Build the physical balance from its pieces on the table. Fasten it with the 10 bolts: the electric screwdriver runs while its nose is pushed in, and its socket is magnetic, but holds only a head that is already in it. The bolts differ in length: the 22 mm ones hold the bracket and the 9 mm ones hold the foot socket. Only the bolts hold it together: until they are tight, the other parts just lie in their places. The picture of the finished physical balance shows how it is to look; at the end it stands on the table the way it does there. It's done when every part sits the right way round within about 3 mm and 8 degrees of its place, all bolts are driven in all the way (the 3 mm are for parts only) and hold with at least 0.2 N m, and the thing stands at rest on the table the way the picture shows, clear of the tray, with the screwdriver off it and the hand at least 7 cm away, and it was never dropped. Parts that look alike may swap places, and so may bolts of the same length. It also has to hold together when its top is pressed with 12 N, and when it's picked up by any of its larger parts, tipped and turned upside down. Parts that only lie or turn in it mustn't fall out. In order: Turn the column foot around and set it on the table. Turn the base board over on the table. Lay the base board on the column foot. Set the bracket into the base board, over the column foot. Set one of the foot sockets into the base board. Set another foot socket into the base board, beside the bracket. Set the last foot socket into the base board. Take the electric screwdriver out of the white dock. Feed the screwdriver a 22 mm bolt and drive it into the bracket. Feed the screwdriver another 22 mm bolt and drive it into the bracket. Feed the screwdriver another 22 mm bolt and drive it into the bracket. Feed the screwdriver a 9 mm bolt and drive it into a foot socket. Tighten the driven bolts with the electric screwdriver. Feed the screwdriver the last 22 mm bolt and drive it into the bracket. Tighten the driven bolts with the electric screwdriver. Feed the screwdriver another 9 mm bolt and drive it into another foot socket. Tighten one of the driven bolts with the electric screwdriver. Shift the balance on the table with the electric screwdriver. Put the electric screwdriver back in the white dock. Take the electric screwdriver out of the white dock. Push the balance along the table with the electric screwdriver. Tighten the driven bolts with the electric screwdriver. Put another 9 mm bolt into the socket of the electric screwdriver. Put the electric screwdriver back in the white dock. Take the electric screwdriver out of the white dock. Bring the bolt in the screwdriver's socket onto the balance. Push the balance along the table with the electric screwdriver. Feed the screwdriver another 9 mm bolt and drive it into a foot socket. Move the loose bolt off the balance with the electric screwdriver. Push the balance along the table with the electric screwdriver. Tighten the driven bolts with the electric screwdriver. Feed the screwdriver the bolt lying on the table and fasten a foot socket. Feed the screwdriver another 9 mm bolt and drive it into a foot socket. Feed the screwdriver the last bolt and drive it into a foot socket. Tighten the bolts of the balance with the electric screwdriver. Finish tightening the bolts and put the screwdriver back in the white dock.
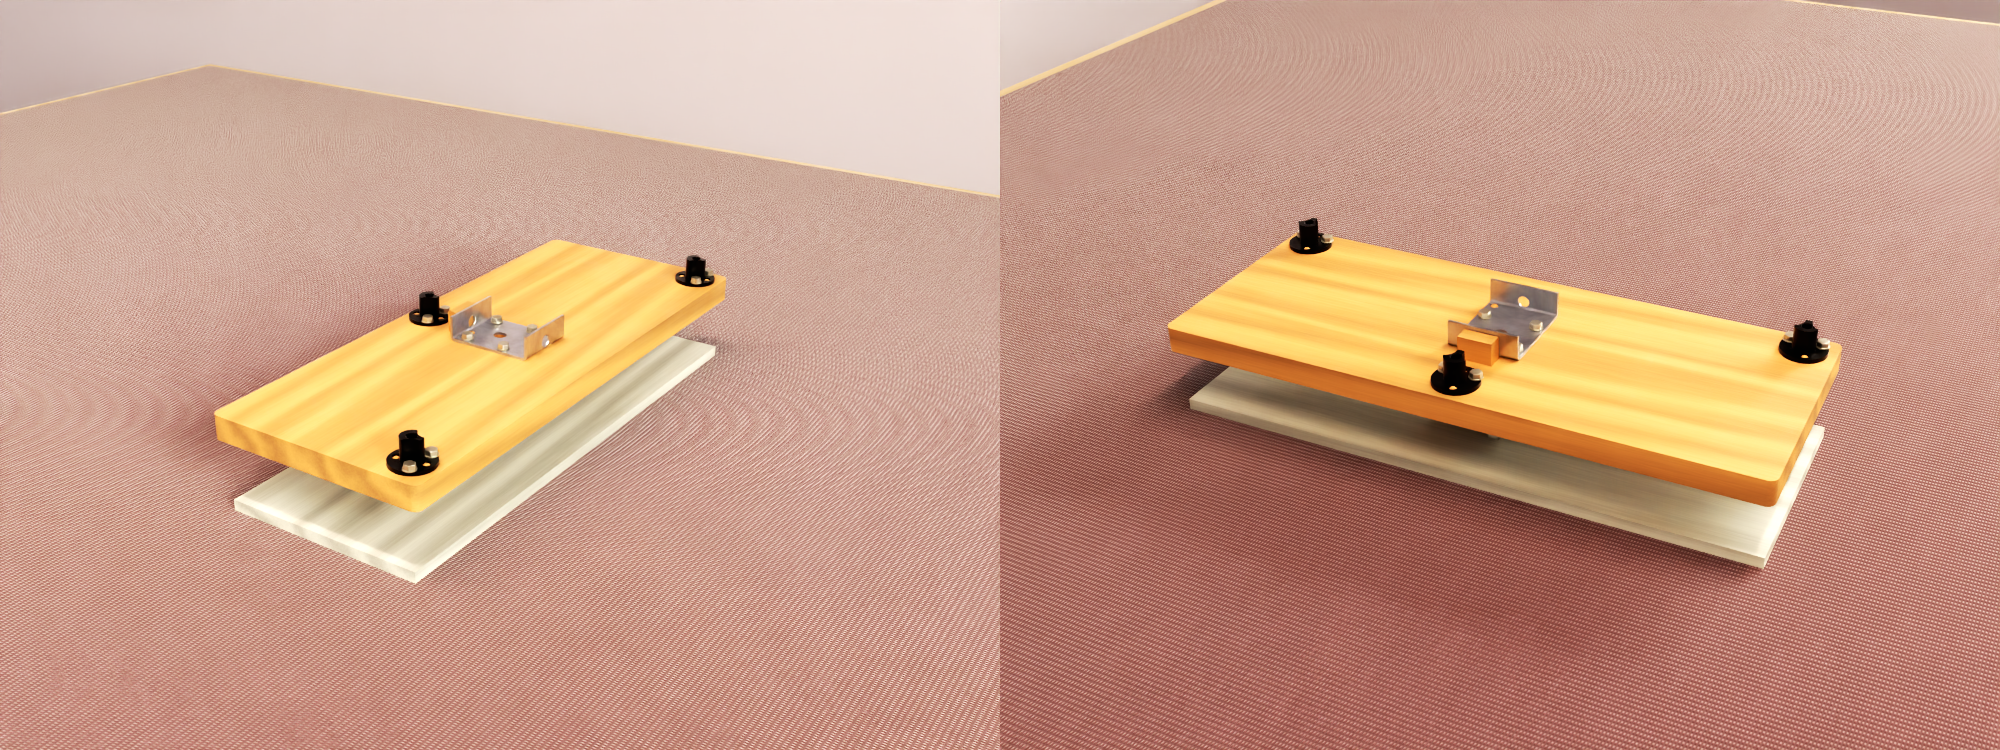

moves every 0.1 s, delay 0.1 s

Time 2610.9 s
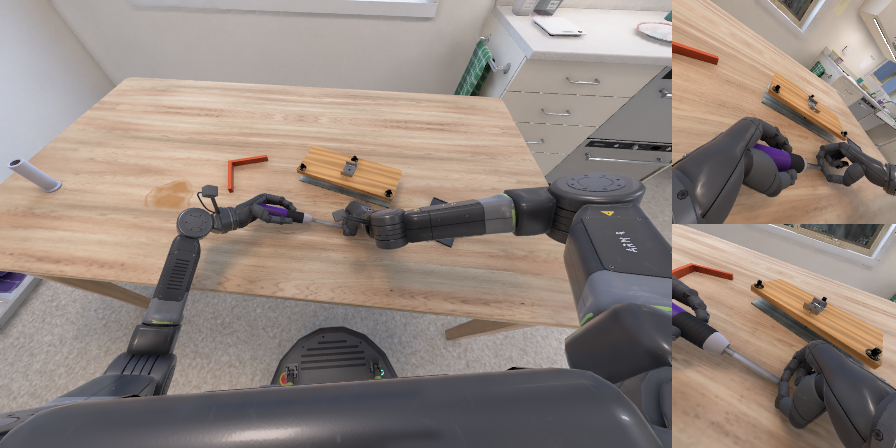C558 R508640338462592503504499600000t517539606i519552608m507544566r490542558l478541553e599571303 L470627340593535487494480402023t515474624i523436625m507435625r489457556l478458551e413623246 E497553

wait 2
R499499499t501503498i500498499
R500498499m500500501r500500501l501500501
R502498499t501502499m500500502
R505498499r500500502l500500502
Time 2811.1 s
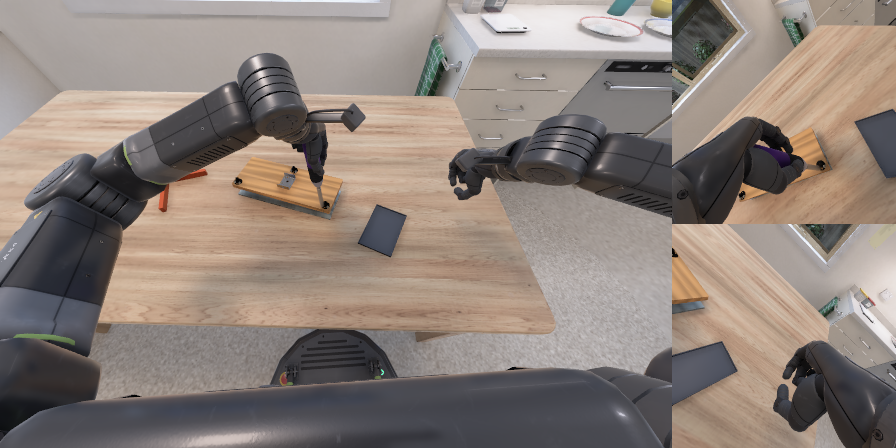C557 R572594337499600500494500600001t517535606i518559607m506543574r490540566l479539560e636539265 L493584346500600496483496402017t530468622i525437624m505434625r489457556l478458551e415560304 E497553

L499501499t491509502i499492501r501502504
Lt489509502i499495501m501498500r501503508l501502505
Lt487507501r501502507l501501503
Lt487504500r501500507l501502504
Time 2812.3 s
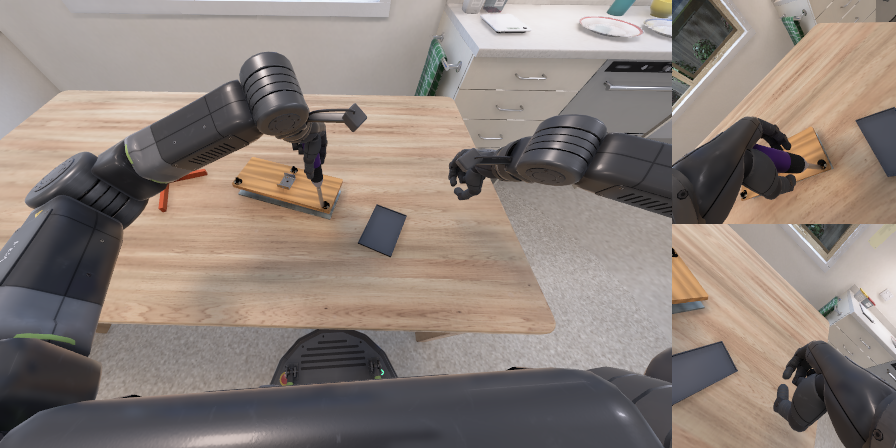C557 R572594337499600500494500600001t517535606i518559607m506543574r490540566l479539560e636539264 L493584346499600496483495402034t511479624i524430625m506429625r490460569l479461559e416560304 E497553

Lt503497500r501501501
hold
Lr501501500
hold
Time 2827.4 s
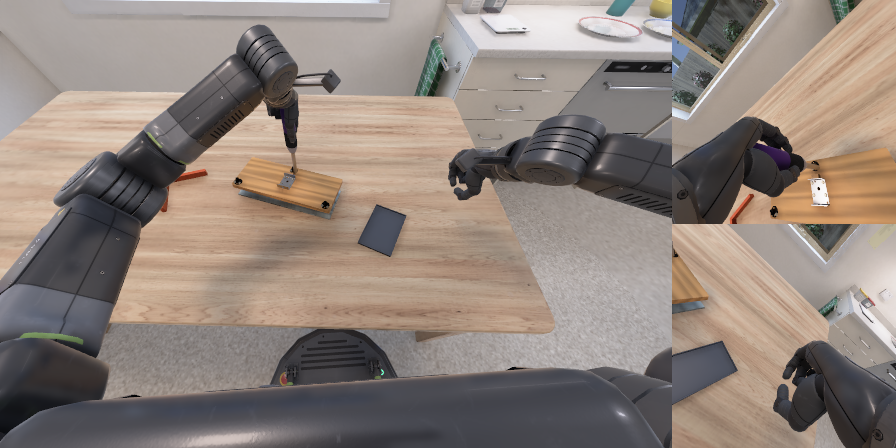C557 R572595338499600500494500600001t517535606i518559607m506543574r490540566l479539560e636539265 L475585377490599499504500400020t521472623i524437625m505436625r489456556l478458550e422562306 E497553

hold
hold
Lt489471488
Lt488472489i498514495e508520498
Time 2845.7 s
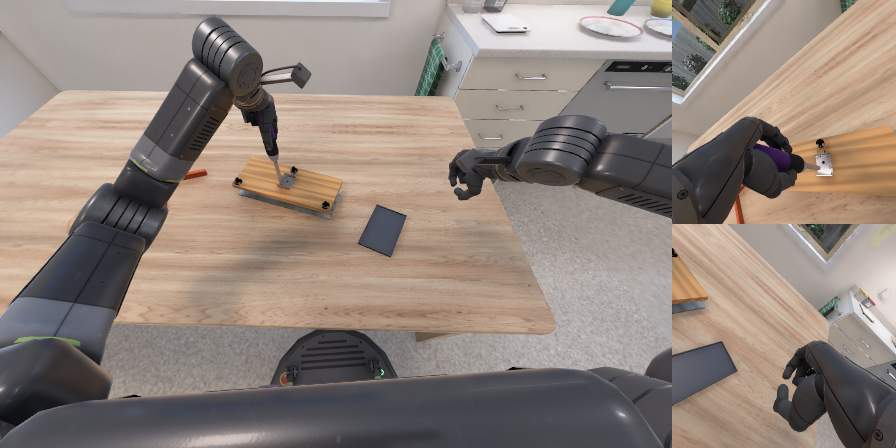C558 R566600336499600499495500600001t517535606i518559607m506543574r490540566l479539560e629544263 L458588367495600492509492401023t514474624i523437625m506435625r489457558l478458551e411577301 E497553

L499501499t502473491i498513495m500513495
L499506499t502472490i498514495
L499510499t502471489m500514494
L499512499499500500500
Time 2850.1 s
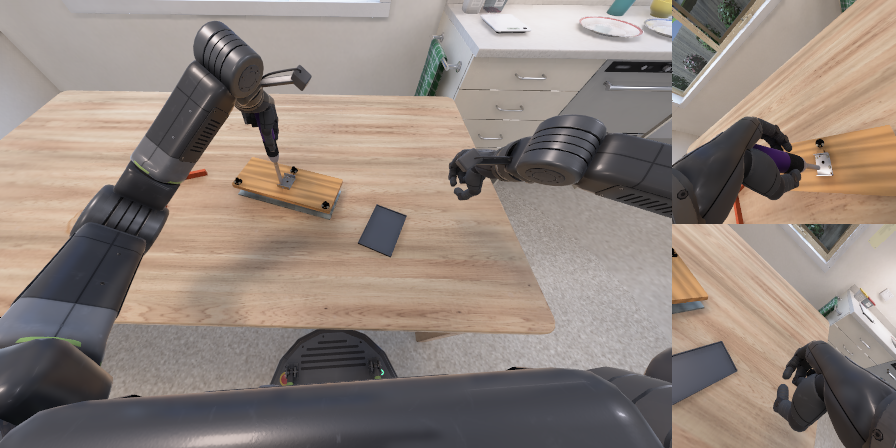C557 R572595337499600500494500600001t517535606i518559607m506543574r490540566l479539560e636539264 L464584368495600492510492401029t521477623i525434625m506431625r489456557l478458551e418573301 E497553

Lt501500500
hold
Lt500499499
hold
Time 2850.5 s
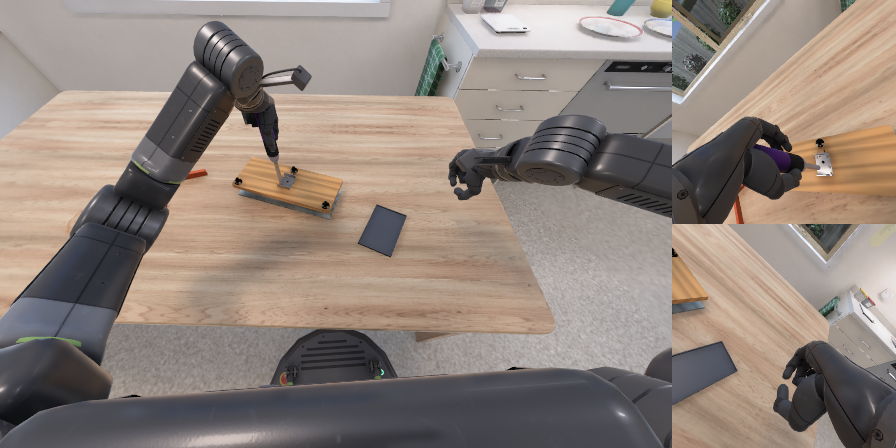C557 R572595337499600500494500600001t517535606i518559607m506543574r490540566l479539560e636539264 L464584368495600492510492401029t522477623i525434625m506431625r489456557l478458551e418573301 E497553

hold
hold
L499501498
L499499498t499499500
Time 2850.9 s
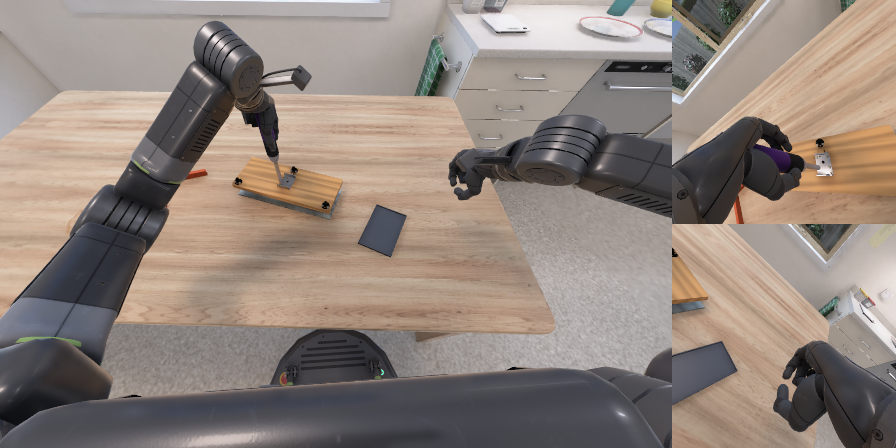C557 R572595337499600500494500600001t517535606i518559607m506543574r490540566l479539560e636539264 L464584368495600492510492401029t522476622i525434625m506431625r489456557l478458551e418573301 E497553

L498497497r500500499
L498496497
L498496498
L499497499
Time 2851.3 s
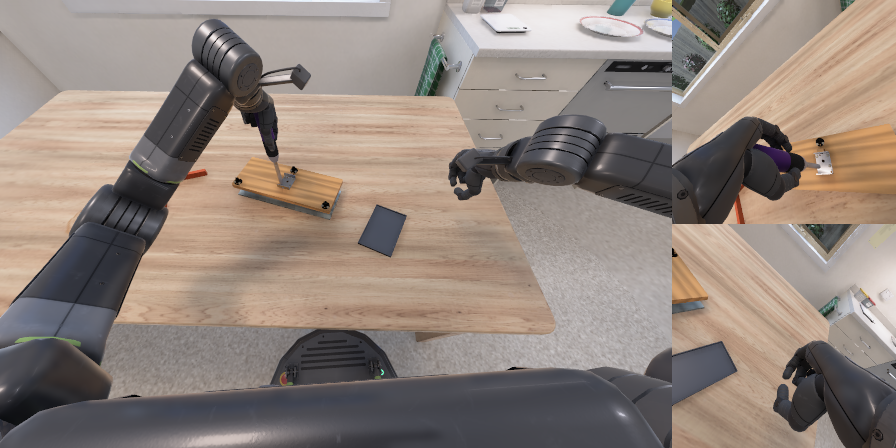C558 R566600337500600499495501600001t517535606i518559607m506543574r490540566l479539560e629544263 L457588367495599491509492401028t521475622i525434625m506431625r489456557l478458551e411578301 E497553

L499499500
L499501499
L499501499
hold
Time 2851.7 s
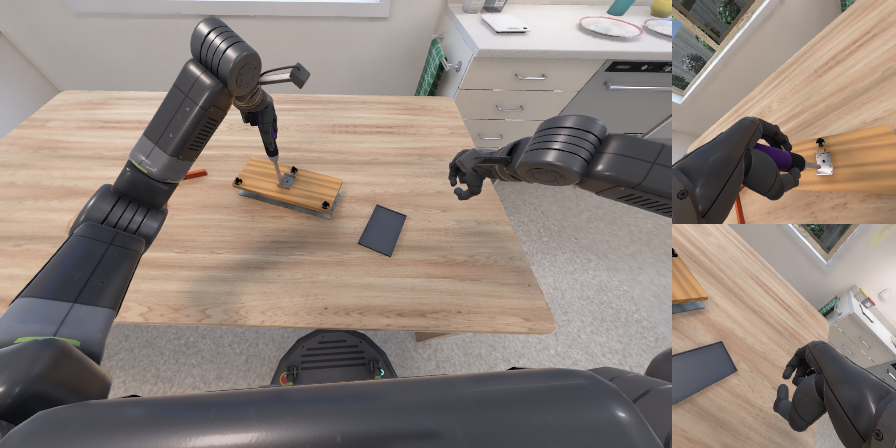C557 R572594337499600500494500600001t517535606i518559607m506543574r490540566l479539560e636539264 L464583367495599491510492401028t521475622i525433625m506431625r489456557l478458551e418573301 E497553

L499501499
hold
hold
hold
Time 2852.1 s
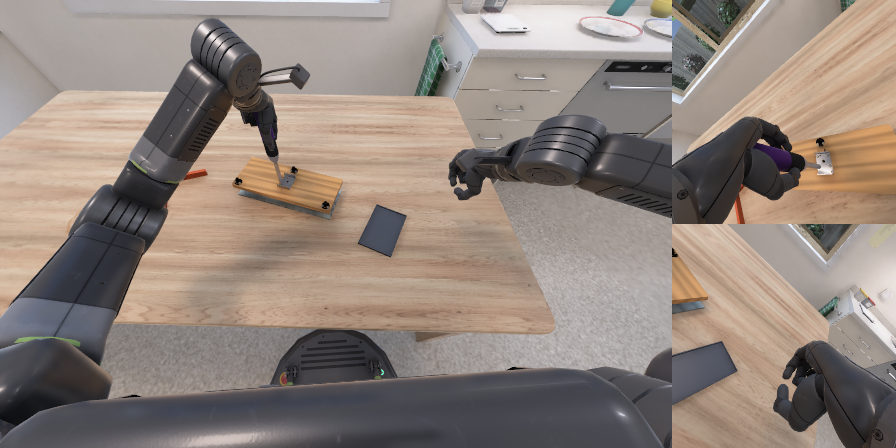C557 R572595337499600500494500600001t517535606i518559607m506543574r490540566l479539560e636539264 L464584367495599491510492401028t521475622i525433625m506431625r489456556l478458551e418573301 E497553

hold
Lt500501500
hold
hold
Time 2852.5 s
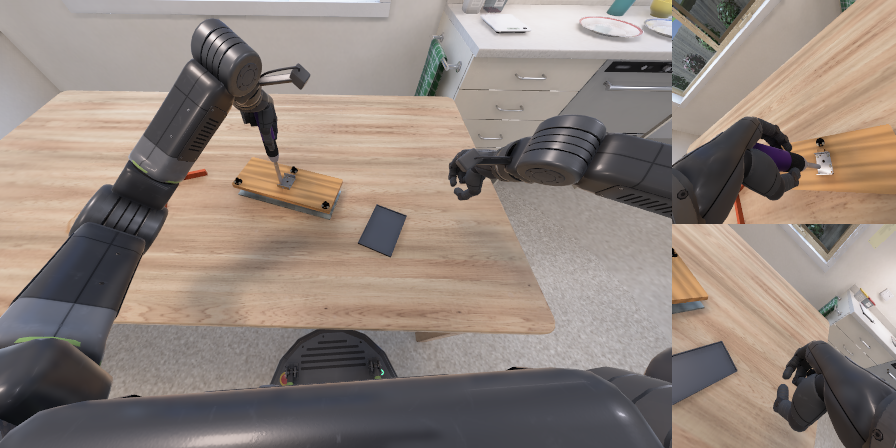C557 R572595337499600499494500600001t517535606i518559607m506543574r490540566l479539560e636539264 L464584367495599491510492401028t521475622i525433625m506431625r489456556l478458551e418573301 E497553

Lt498501501i499497500m500499500r500501503l500501502
Lt495500502i499500501m500501500r501504509l501502508
L499501498t495495500i499503500m500504499r501503506l501502506
Lt497492499i499505499m500505499r501501500l501500501
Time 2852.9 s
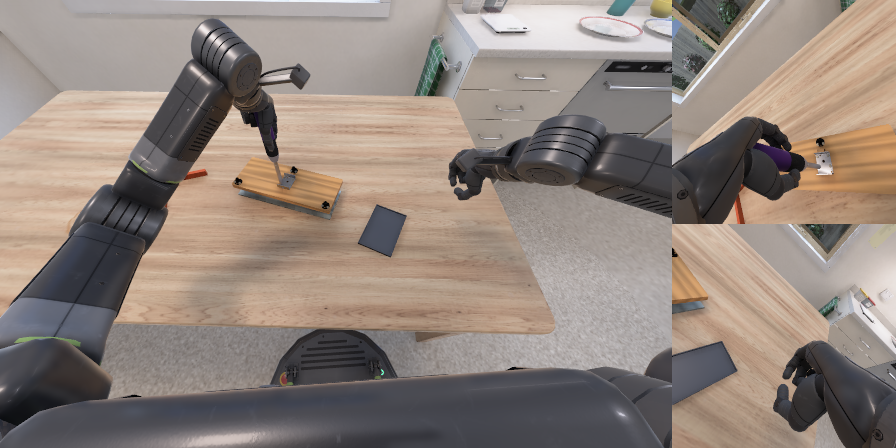C557 R572595337499600499494500600001t517535606i518559607m506543574r490540566l479539560e636539264 L464584367495599491510492401030t519477624i524432625m506430625r489458560l478460554e418573301 E497553

L499499499t498501500i500497500m500498500r500501504l500500502
Lt498503501i500495500m500496501r500500503l500500502
Lt498503501i500495501r500500504l500501502
Li500498500r500500503l500500501
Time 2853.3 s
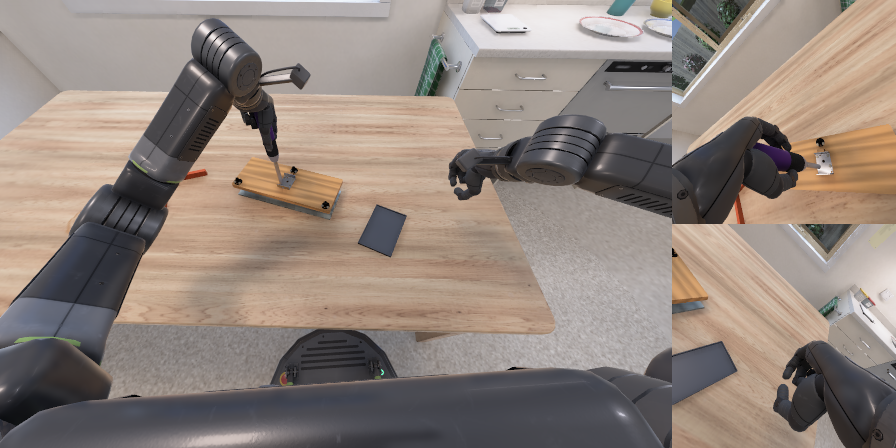C557 R572595337499600499494500600001t517535606i518559607m506543574r490540566l479539560e636539264 L464584367495599491510492401030t515476624i524431625m506430625r490460565l479461558e418573301 E497553

Lm500501500
Li500501500m500501500
Lt500499500i500504500m500505500r500500499
Lm500505500
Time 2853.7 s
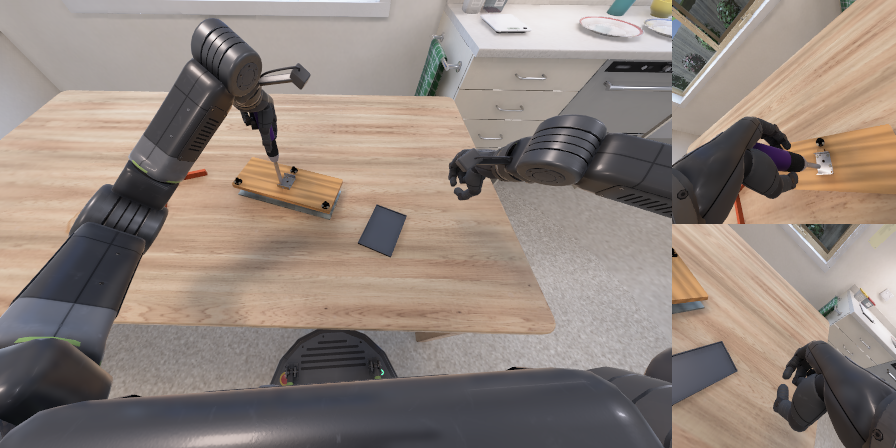C557 R572595337499600500494500600001t517535606i518559607m506543574r490540566l479539560e636539264 L464584367495599491510492401033t514478625i524429625m506430625r490460568l479461559e418573301 E497553

Li500505500m500505500
Li500504500m500500499
Li500505500
Lt501490498i500503499m500506498r500500499
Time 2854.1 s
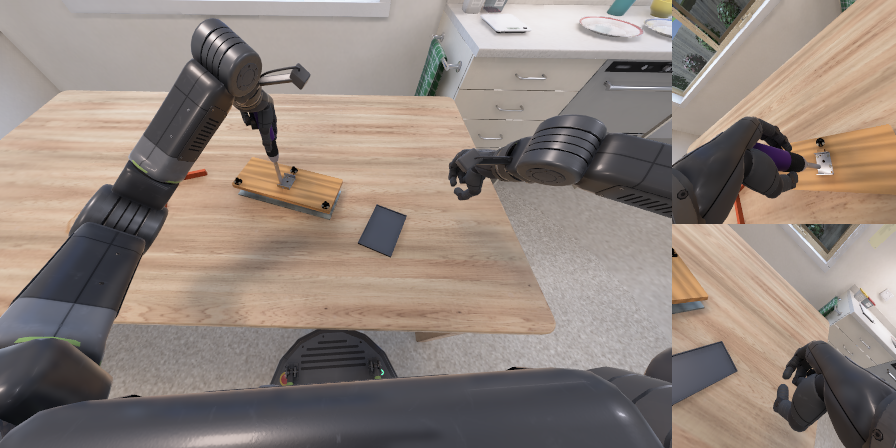C558 R566599337499600500495500600001t517535606i518559607m506543574r490540566l479539560e629544263 L457589367495600492509492401029t515478625i524434626m506432625r490460567l479461559e411578301 E497553

Lt502481495i499507497m499511497r500500497l500500498
Lt502475492i498512496m499514495l501500497
Lr500500497
Lm500514495r500500497l501499498
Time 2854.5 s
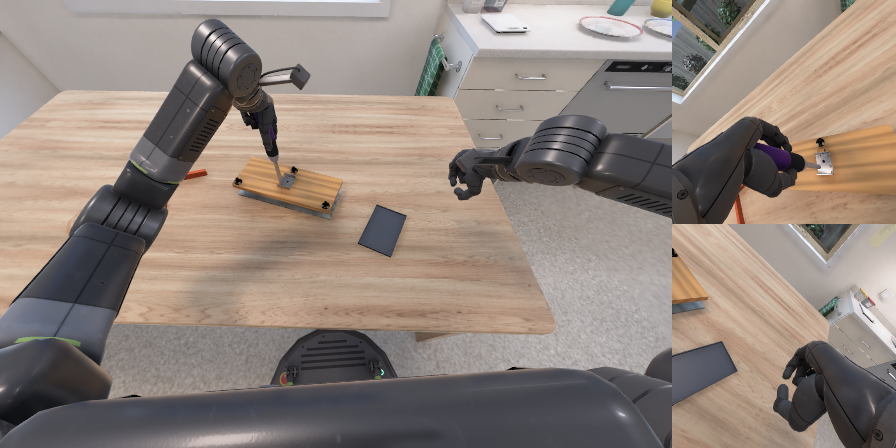C558 R566599337499600500495500600001t517535606i518559607m506543574r490540566l479539560e629544263 L457589367495600492509492401023t515473624i524435625m506434625r490460565l479461557e411578301 E497553

L498499499i498512496r500500497l501500498
L495499500499500498500r500500497l500500498
L492499501498500495500r500500497l500500498
L488499502497500492500m499513495l500500498
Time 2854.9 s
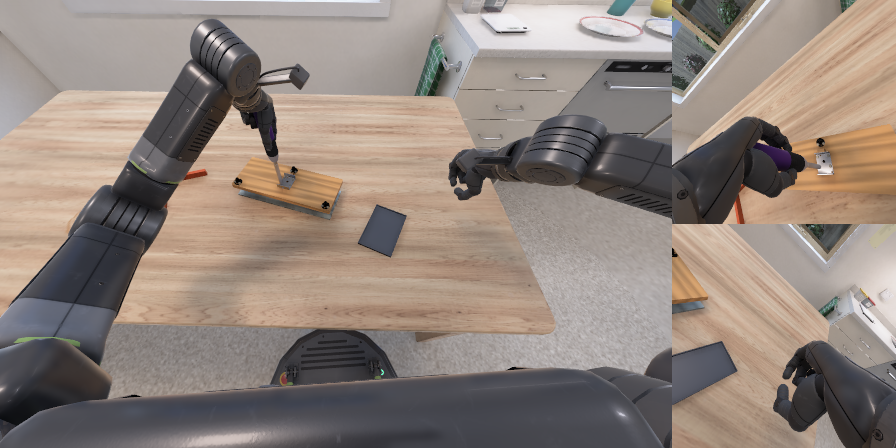C558 R566600336499600500495500600001t517535606i518559607m506543574r490540566l479539560e629544263 L457589367495600491509492401023t515473624i524435625m506435625r490460562l479460555e411578301 E497553

L486499503497500490500r500499497l500499498
L485499503497500490500l500499498
L485500504496500490500t501477493r500499497
L485500504496500490500l500499499
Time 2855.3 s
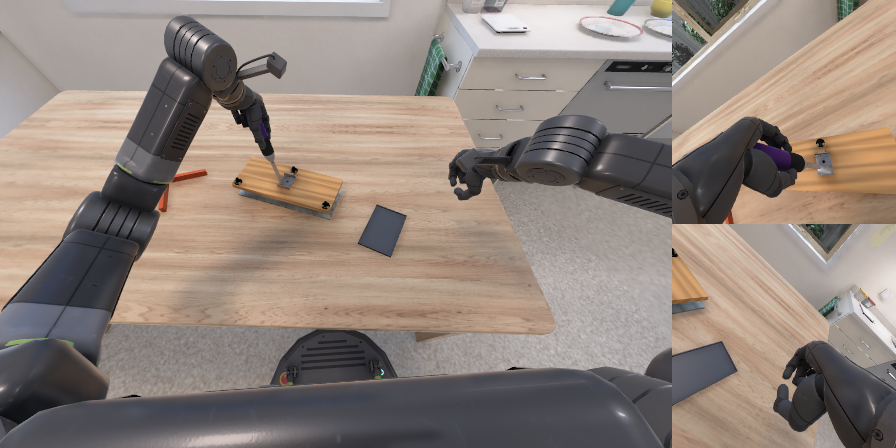C558 R566599336499600499495500600001t517535606i518559607m506543574r490540566l479539560e629544263 L452589369509599487508486401023t515473624i523435625m506435625r490459559l479459552e407580298 E497553

L485501504496500490500r500499498l500499499
L485502503497500489500r500499498
L485502503497500489500
L486502502497500490500r500499498
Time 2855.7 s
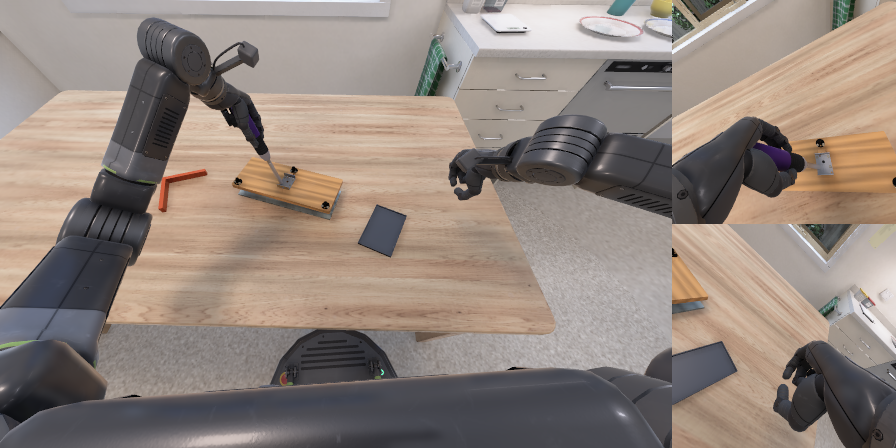C558 R566599336499600500495500600001t517535606i518559607m506543574r490540566l479539560e629544263 L447590370523596482505481402023t515473624i523435625m506435625r490459557l478458551e404581296 E497553

L487501502497500491500
L490498502497500494500t501477493r500499499
L494493501498500497500r500499499
L497487500
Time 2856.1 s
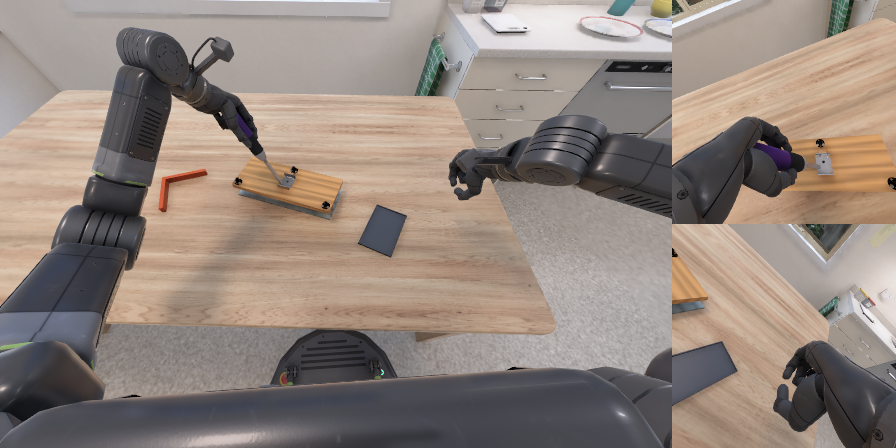C558 R566599336500600499495501600001t517535606i518559607m506543574r490540566l479539560e630544263 L443591372532592479503477403023t515473624i523435625m506435625r490458557l478458551e403582295 E497553

L498483500
L498483500
L498485500
L499489499
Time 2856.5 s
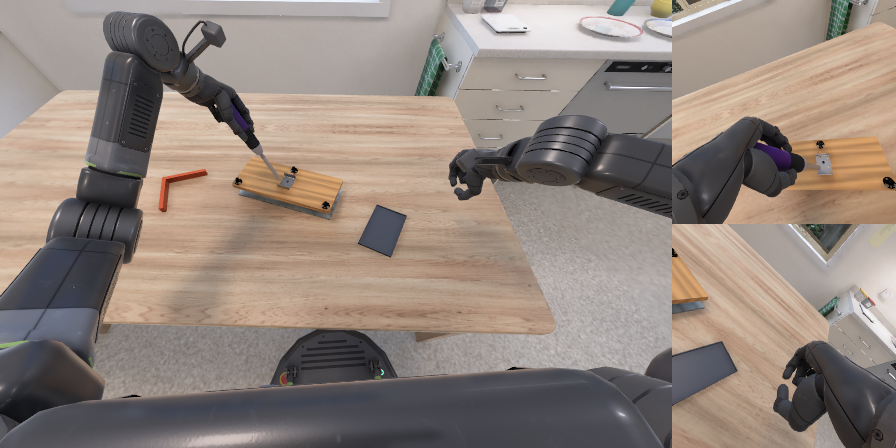C558 R566599336500600500495500600001t517535606i518559607m506543574r490540566l479539560e630544263 L443586372533592478503476403023t515473624i523435625m506435625r490458557l478458551e404578297 E497553

Lt501477493
hold
L499498499
hold
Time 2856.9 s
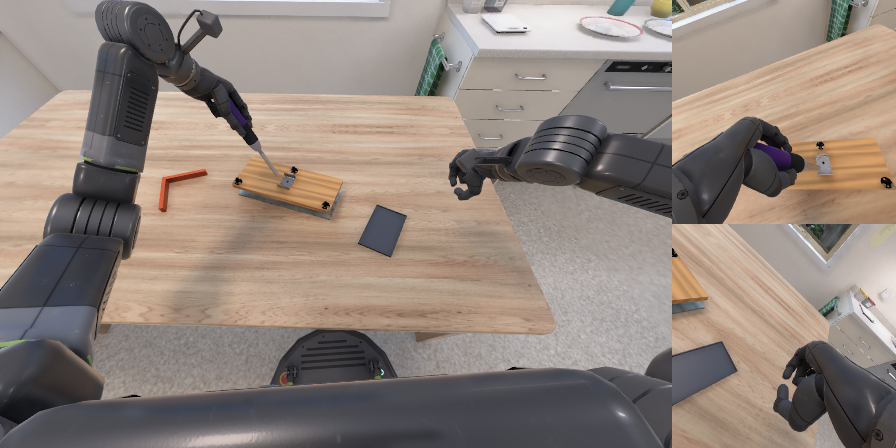C558 R566599336500600500495500600001t517535606i518559607m506543574r490540566l479539560e630544263 L442583372533592478503476403023t515473624i523436625m506435625r490457557l478458551e404577297 E497553

hold
L501498499501500500500
L506497498502500503500
L515496497503501507500
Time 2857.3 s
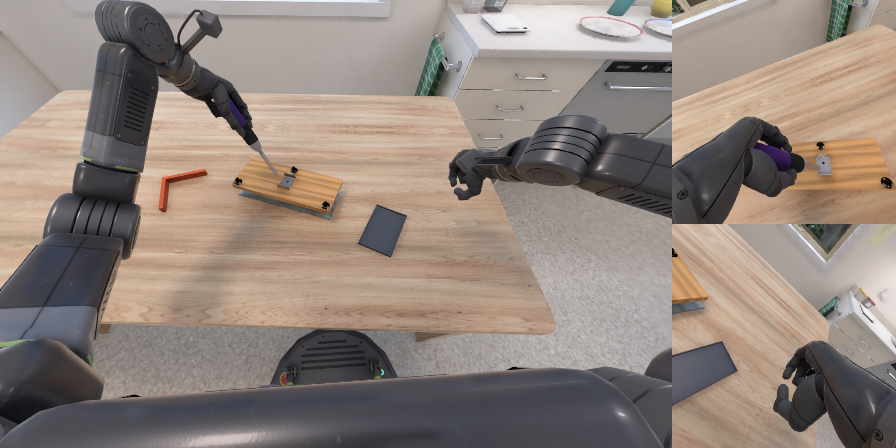C558 R566599336500600499495500600001t517535606i518559607m506543574r490540566l479539560e630544263 L443583372533592479503477403023t514473624i523436625m506435625r490457557l478458551e404577297 E497553

L527494496505502512500t500477492
L537494495507503516500
L543495493509503519500
L541497493508502518500
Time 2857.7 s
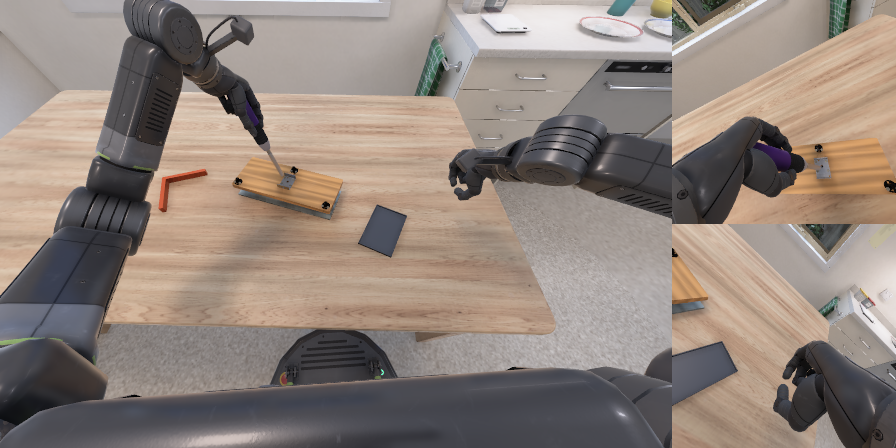C558 R566599336500600499495500600001t517535606i518559607m506543574r490540566l479539560e630544263 L452582371518597484504483401023t514473624i523436625m506435625r490457557l478458551e408576300 E497553

L534500494507502515500t501477493
L522503496504501510500
L510504497502501505500
L503503498
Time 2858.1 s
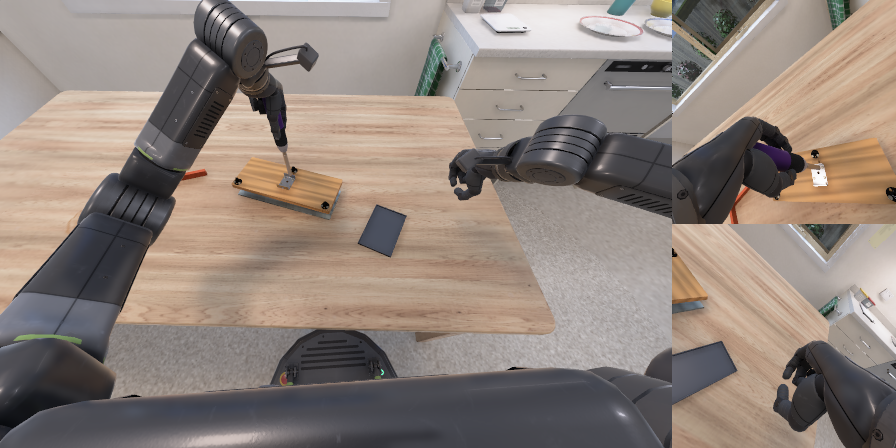C558 R566600336499600499495500600001t517535606i518559607m506543574r490540566l479539560e629544263 L465583370497600494504494400023t514473624i523436625m506435625r490457557l478458551e416575304 E497553

hold
L499499499
hold
hold
hold
